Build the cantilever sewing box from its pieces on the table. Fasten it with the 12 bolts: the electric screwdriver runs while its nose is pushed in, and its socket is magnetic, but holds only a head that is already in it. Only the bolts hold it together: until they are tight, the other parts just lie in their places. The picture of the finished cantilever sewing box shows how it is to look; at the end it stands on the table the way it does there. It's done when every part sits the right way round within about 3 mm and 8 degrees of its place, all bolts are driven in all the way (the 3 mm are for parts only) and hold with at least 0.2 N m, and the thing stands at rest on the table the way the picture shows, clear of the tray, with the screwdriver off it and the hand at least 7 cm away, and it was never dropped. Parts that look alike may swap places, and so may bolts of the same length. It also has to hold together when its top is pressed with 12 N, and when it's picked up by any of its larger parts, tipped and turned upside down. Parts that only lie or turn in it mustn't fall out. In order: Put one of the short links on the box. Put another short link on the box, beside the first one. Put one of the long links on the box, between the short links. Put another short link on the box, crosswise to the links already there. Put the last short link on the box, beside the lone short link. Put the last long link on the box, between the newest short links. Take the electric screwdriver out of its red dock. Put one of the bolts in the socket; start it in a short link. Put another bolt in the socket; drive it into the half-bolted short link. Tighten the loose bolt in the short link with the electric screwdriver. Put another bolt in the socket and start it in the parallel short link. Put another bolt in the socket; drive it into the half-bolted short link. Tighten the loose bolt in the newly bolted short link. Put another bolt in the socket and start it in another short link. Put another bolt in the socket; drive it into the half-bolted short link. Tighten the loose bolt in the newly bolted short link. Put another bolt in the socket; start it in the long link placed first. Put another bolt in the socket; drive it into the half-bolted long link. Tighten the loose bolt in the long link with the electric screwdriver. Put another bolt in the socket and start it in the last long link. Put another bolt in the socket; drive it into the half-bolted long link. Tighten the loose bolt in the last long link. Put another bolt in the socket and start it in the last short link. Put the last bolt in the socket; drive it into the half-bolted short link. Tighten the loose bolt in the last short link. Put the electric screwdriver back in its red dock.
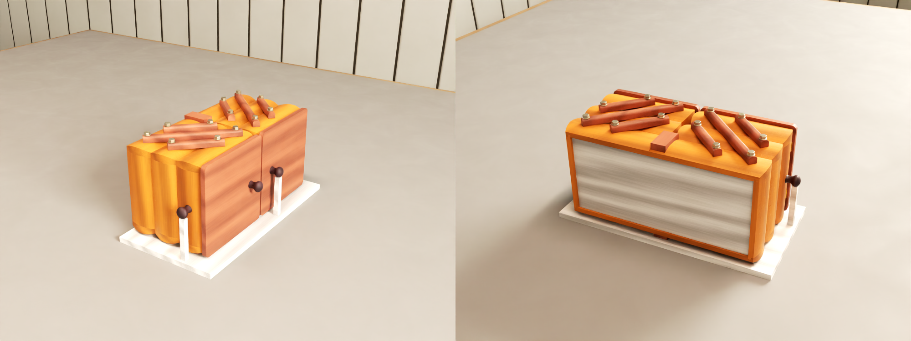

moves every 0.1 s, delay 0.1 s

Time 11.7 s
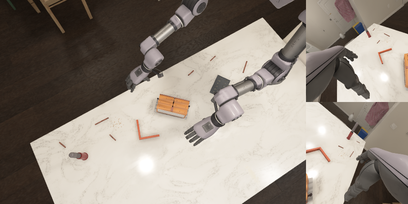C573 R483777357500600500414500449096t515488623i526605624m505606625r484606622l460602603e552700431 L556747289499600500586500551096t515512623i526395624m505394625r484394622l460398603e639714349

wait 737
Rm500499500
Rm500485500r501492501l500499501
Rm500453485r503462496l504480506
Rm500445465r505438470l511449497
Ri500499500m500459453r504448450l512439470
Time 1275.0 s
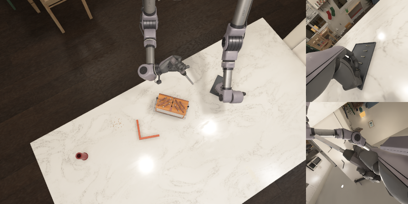C573 R545735360571455446559497581000t564597578i520532576m505529563r490528559l473539571e497753444 L619840369500600500534500406001t515465608i522442609m505456574r489460566l473462559e609743405

hold
Lt500500501i500500501
hold
Lt501497499i500503499m500500498r500500499l500500499
Lt501494498i500506498m500500497r500500497l500500497
Lt501493497i499507497m500500497
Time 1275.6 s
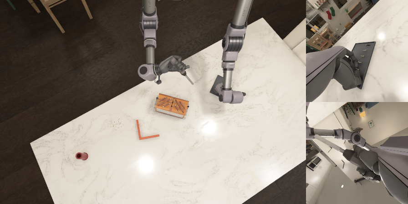C573 R545735360571455446559497581000t564597578i520532576m505529563r490528559l473539571e497753444 L619840369500600500534500406000t516463607i522444608m505456573r489460565l473462559e609743404

Lt501494498m500500497r500500497
L501501500i500504499m500500497r500500497l500500498
Lm500500497l500500498
Lt500500501i500501500m500500497r500500497l500500498
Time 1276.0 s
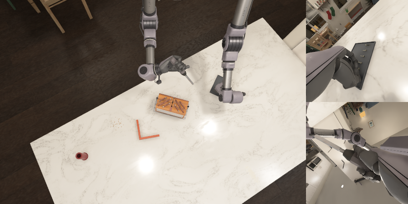C573 R545735360571455446559497581000t564597578i520532576m505529563r490528559l473539571e497753444 L619840369500600500534500406000t516459606i521447607m505456570r489460562l473462556e609743404

Lm500500497r500499498l500499498
Lm500500499l500499499
Lr500499500
Lm500500501r500500501l500500501
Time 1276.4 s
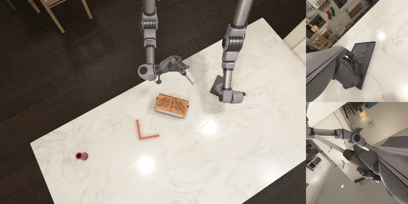C573 R545735360571455446559497581000t564597578i520532576m505529563r490528559l473539571e497753444 L619840369500600500534500406000t516459606i521447607m505456567r488459559l473461553e609743404

hold
Lr500500501
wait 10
Li500502500
hold
hold
hold
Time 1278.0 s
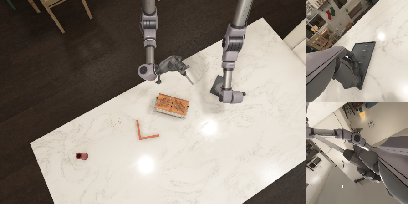C573 R545735360571455446559497581000t564597578i520532576m505529563r490528559l473539571e497753444 L619840369500600500534500406000t516460606i521447607m505456567r488459560l473461554e609743404

hold
hold
Lt501499501
hold
hold
hold
L500502501
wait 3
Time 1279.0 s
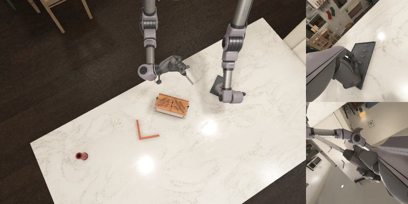C573 R545735360571455446559497581000t564597578i520532576m505529563r490528559l473539571e497753444 L619840369500600500534500406000t516459607i521447608m505456567r488459560l473461554e609743405

L500500501
L500498500
L500494500t500498500i500503499
L499489500500499500500
L497485500500496499500
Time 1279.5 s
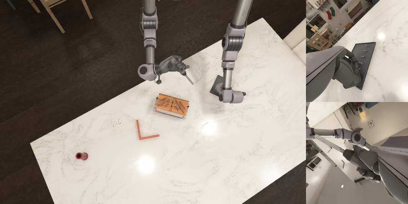C573 R545735360571455446559497581000t564597578i520532576m505529563r490528559l473539571e497753444 L619838369500600500534500406000t516459607i521447608m505456567r488459560l473461554e609745408

L494483497499491498500t501496499i500504498
L490483494498484497500t501496498i500505497m500500499r500500499l500500499
L486485493498478496500t501495498i500506497r500499498
L483486493498474496500t501497499i500504498
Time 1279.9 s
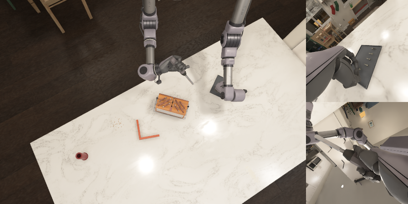C573 R545735360571455446559497581000t564597578i520532576m505529563r490528559l473539571e497753444 L617832368503600498546497411000t516459608i521447609m505456567r488459560l473461554e608747413

L482486493498471497500r500499500
L483486493499469497500m500500501r500501501l500500501
L484486493500469498500
L483485492500470500500r500501501
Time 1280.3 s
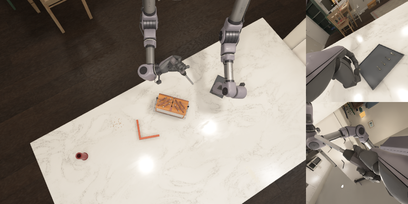C573 R545735360571455446559497581000t564597578i520532576m505529563r490528559l473539571e497753444 L610826365509600499577492437000t516459608i521448609m505456567r488458559l473461554e608749420

L482485492501470501500
L482485491503470502500
L482486490504470504500
L483486490504470505500
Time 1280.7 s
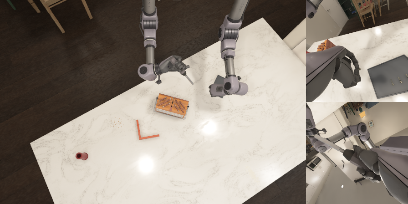C573 R545735360571455446559497581000t564597578i520532576m505529563r490528559l473539571e497753444 L601819362507600506598494480000t516459608i521447609m505456567r488459560l473461554e608751427

L484486490505470506500
L484486489506471508500
L485487489507471509500
L486488491508472510500
